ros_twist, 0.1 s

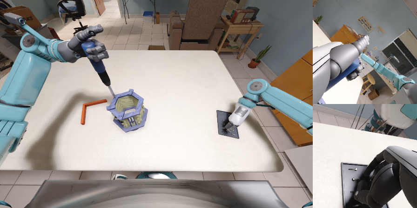R 374 -381 12, -12 -10 -99, -64 77 0, 5, tips 18 32 106, 18 62 108, 7 43 74. L 421 161 368, -77 -63 3, -63 77 6, 0, tips 66 -95 79, 22 -46 81, 5 -44 79. Base. Head 0 55. Camera 167 0 525, 57 0 -82, 0 -100 0

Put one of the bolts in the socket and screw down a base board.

right_twist: {linear: {x: -0.003, y: -0.006, z: 0.002}, angular: {x: 0.00, y: 0.00, z: 0.00}}
right_gripper: {position: 0.005}
right_thumb: {thumb_x: 0.000, thumb_y: 0.000, thumb_z: 0.000}
right_index: {index_x: 0.000, index_y: 0.000, index_z: 0.000}
right_middle: {middle_x: 0.000, middle_y: 0.000, middle_z: 0.000}
left_twist: {linear: {x: 0.000, y: 0.000, z: 0.000}, angular: {x: 0.00, y: 0.00, z: 0.00}}
left_gripper: {position: 0.000}
left_thumb: {thumb_x: 0.000, thumb_y: 0.000, thumb_z: 0.000}
left_index: {index_x: 0.000, index_y: 0.000, index_z: 0.000}
left_middle: {middle_x: 0.000, middle_y: 0.000, middle_z: 0.000}
cmd_vel: {linear: {x: 0.000, y: 0.000}, angular: {z: 0.00}}
head: {pan: 0.00, tilt: 0.00}
